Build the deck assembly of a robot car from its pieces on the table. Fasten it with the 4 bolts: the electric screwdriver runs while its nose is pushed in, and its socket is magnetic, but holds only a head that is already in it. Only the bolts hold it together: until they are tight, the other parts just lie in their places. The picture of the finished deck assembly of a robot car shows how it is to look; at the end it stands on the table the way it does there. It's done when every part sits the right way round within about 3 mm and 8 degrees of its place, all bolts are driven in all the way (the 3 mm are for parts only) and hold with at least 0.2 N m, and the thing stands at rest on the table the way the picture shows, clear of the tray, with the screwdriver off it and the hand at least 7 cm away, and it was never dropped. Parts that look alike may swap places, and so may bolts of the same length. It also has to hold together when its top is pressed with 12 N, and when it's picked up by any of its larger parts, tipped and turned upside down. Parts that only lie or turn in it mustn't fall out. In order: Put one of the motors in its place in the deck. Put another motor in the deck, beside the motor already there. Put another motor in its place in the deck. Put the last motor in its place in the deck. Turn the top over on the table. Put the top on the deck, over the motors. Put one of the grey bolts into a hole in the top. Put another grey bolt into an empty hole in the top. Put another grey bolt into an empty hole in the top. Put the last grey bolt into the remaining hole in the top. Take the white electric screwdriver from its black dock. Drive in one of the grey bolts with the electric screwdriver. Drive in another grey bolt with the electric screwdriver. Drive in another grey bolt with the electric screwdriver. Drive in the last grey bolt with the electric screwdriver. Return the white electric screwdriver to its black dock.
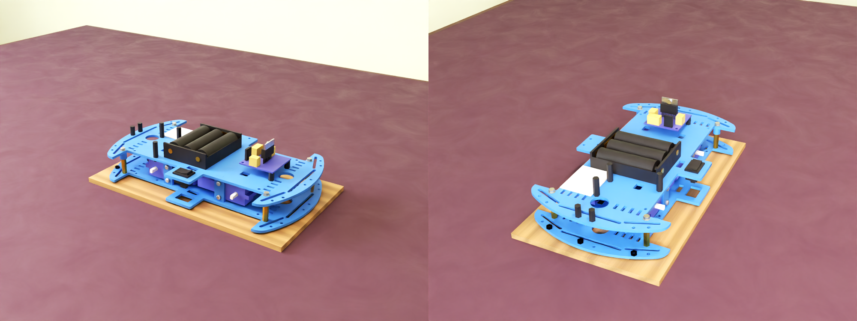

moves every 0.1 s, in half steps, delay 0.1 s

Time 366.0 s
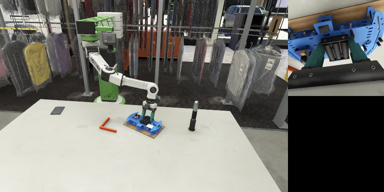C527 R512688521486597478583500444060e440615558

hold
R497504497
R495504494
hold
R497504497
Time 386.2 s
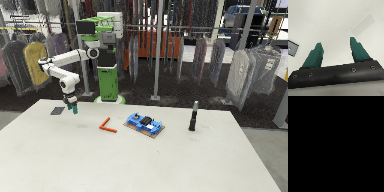C527 R370678531499600507573505432067e312608593

R412502548506508494500e462492583
R415502552506508494500
R416500556507508492500
R415502558505510491500e475492589
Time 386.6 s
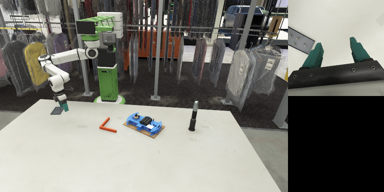C527 R349679544506599511569504428067e304607611

R415504560505510491500
R419508559505510491500
R424510556505510491500
R436512552504510493500
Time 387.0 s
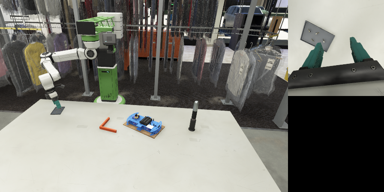C527 R334680554513598513564502423067e301607630

R449514543504508493500
R461514532502506494500
R472514523501504496500e501500525
R485512514
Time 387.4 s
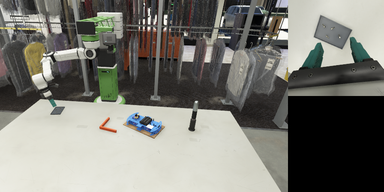C527 R323683563519597514560500420067e301608638

R494510506
R499508504
hold
hold
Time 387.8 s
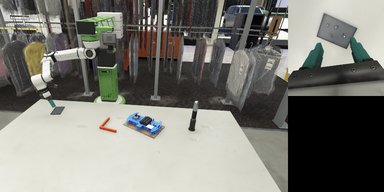C527 R322685564519597515559500420067e301608639

hold
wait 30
B501502500
B503511500
B507523501
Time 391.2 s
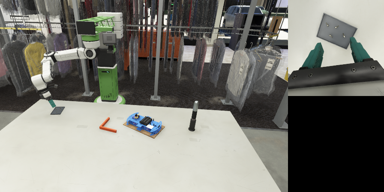C527 R324685563519597515559500420067e303608638

R502498499 B511534501
B514543501
B516551502
B518556502
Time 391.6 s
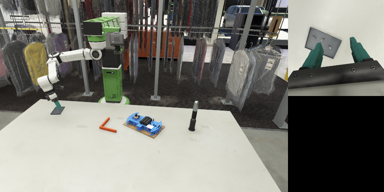C527 R343685555519597515560500420067e322608630

B519558502
B518557502
B517553502
B515546502
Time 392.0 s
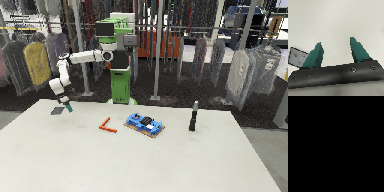C527 R367685545519597515560500420067e346608620

B512536502
B508524501
B503512500
hold
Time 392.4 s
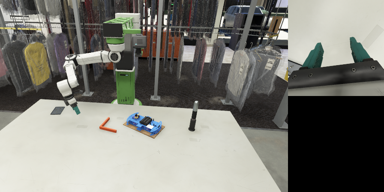C527 R379685540519597515561501420067e357608615

hold
hold
hold
hold
hold
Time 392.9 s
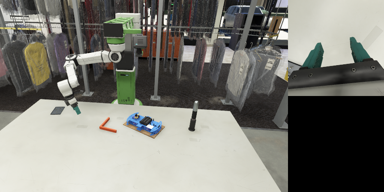C527 R379685540519597515561500420067e357608615

hold
hold
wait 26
R493500504499498502500
R483500507497494503490
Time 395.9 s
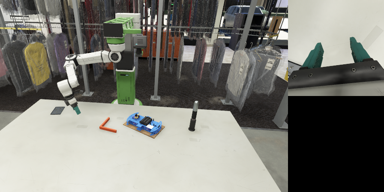C527 R377685541518597515561501421067e357608615

R467502513494490505500
R452504519493486504479
R436504526492482506500
R421504532493478508465
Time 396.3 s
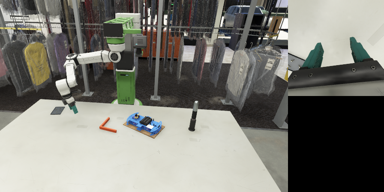C527 R368686544514598512569499427060e357608621

R409506539496474507500e502482534
R399508544498470506470
R396506546503468503500
R401508545508468500478
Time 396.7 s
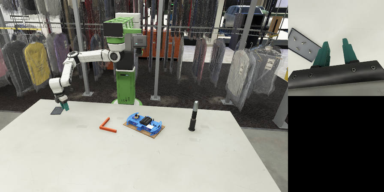C527 R345687554508599514584501446020e357605627

R407508543511470497500
R414510543512472493500e495492475
R426512536512476493500
R441514530512482493500
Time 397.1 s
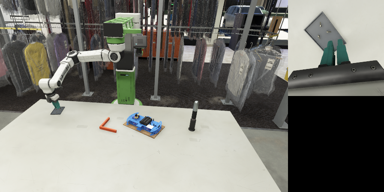C527 R329690562509597523592501462011e357604623

R458518521512486495500
R471520514509490497500
R485516508
R495514503
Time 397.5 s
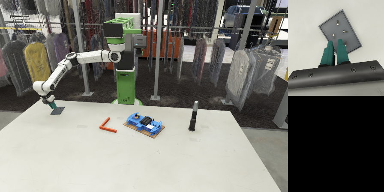C527 R322693565510595530595500468011e357606617

R500508500500500500500
hold
hold
hold
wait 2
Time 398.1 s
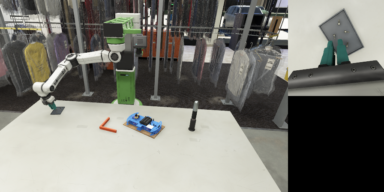C527 R322694565510595530595500468011e357607617

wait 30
R499500502
hold
R500502506
R502504513
R506506521
R508508523500502500500
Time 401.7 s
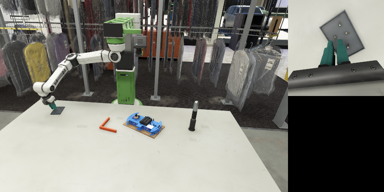C527 R322695567510595530595500468011e357608620

R509510526e502498521
R508512523500502500500
R505510518
R503510511
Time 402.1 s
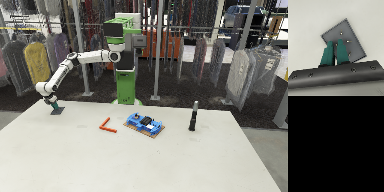C527 R324697572510595529594500467011e357608624

R503508505
R501508502
hold
R500502500
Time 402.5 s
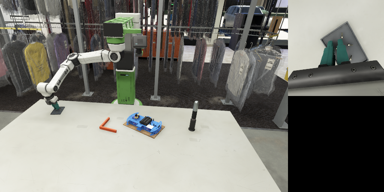C527 R324699573510595529594500467011e358609624

R500502500500500500488
hold
hold
hold
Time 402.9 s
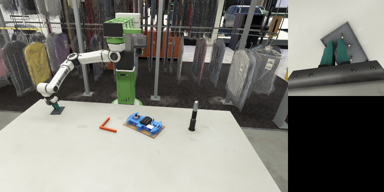C527 R324700573510595529594500467011e358609624

hold
hold
hold
hold
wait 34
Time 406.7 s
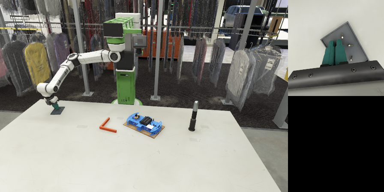C527 R324700573510595529594500467006e358609624

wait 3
R500496500
R500490500
R502484499
R506480494500502500500
R513476485
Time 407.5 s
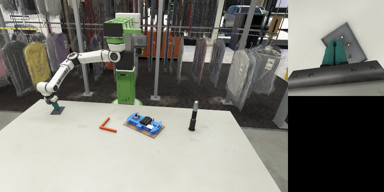C527 R324697573510595529594500467006e357607625

R522472475498504501500
R534472464495504503500
R544476457495506503500e496484493
R554482445495506503500
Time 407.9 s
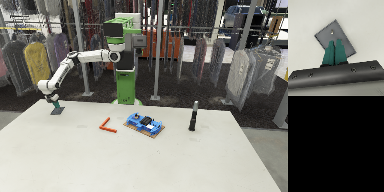C527 R331691566509596527593501464006e357604624

R565488436495506503500
R572492430495508503500
R575494431496510501500e498504466
R577494432496508501500
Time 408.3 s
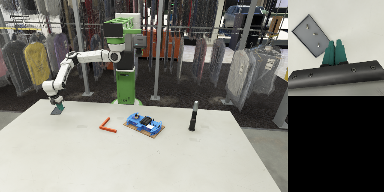C527 R346689552509597523591502458006e356605618

R579494434496508501500
R581496435496508499500
R582494435497508497500e503508451
R584492436499508498500
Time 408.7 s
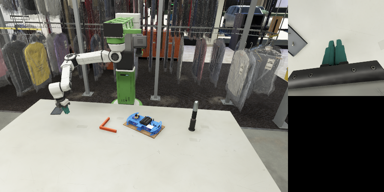C527 R363688538510597520588500453006e357607609

R588492439499510498500
R589496441499510498500e507512442
R590496446499508496500
R589496450502508494500
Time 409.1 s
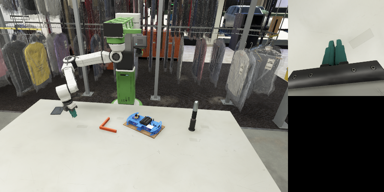C527 R385687524514597519585498447006e358609596

R590496450502508494500
R592498451504508493500e520510433
R596496452504508493500
R596494454504508493500
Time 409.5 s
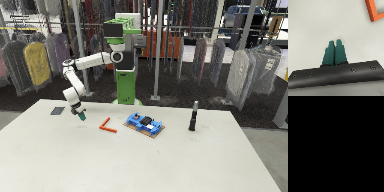C527 R402686515519596521582497442006e363612582

R596494458505508491500
R596492460507508490500e532512437
R598492465507508490500
R600492466507508490500
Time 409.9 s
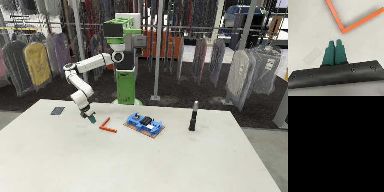C527 R423685506526593524578494437006e370615568

R602498468510508488500e541516441
R603498471510508486500
R602494475510508486500
R603492479512508487500
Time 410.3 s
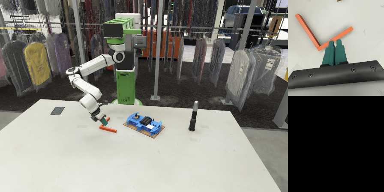C527 R445684500536589529573493432006e380619556

R606492480513508485500e553514449
R608490483513508485500
R607490487515508484500
R606490488516508482500
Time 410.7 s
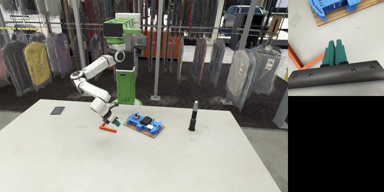C527 R468682497547580536569493427006e392623545

R606490488518506482500e563518459
R606488488518506482500
R607488491520506481500
R606490495521506479500
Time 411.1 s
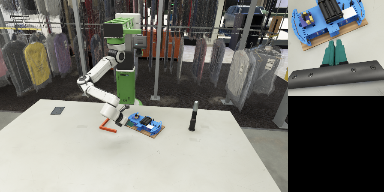C527 R491680495558568545564495424006e407627537

R606492497521506479500e574522477
R596496500521506479500
R585502503521506479500
R570508505518504481500
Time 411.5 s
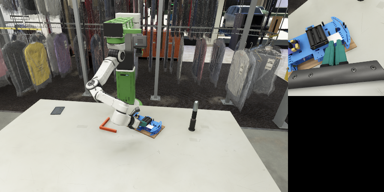C527 R514680495570548553561499420006e423633533

R555510504516502482500
R541512504513502485500
R526514504510502488500
R514514502507500490500
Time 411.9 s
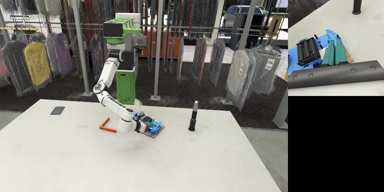C527 R521682496575536556560500420006e433638533

R506512502504500493500
R503506503503500497500
R499502502
hold
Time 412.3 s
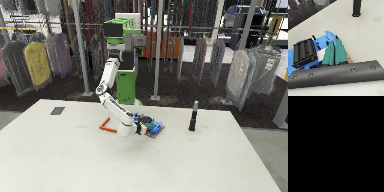C527 R522684496576532557560500420006e435639533

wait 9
R500500500499500502500
R499506502497500503500
R501508502496500505500
R501508502
